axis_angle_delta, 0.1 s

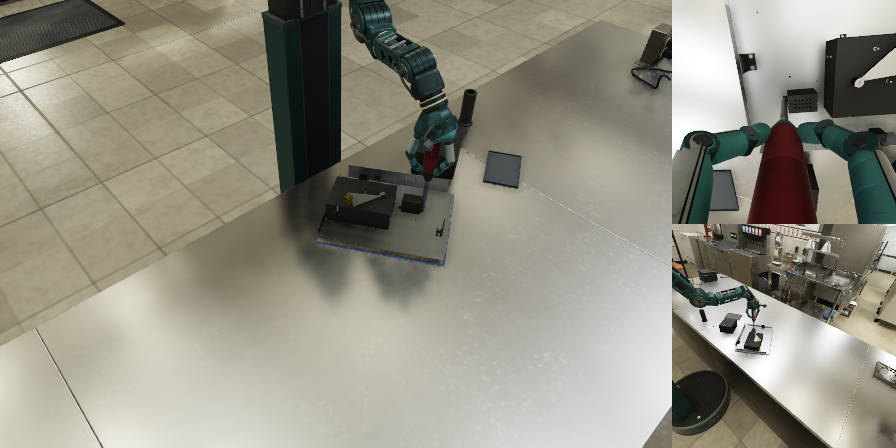R 559 -171 160, 0 0 -100, -100 1 0, 28, tips 0 -23 151, 20 11 152, -19 11 152. Base. Camera 1154 -1002 932, -54 48 -69, 67 74 0

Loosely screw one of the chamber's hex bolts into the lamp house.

position: 0.0 -0.1 0.3; gripper: 1.4; thumb: 0.0 2.6 -1.4; index: -2.5 -2.2 -1.9; middle: 2.6 -2.4 -2.1
base: 0.0 0.0 0.0
